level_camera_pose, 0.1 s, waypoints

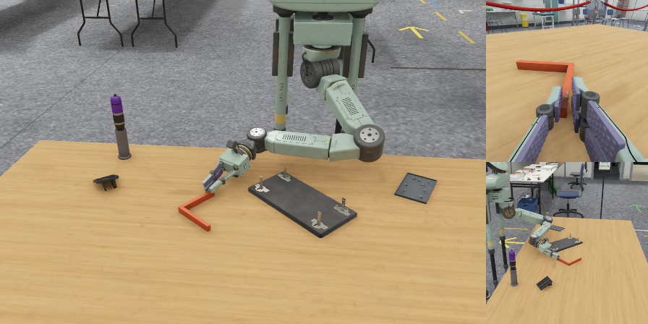R -106 755 1173, -60 26 -76, -78 0 62, 12. Base. Camera 788, 0 50 87, 100 1 0
R474689543440526424422500562012 B500500500

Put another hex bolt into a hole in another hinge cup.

R474689543439525425422500563000
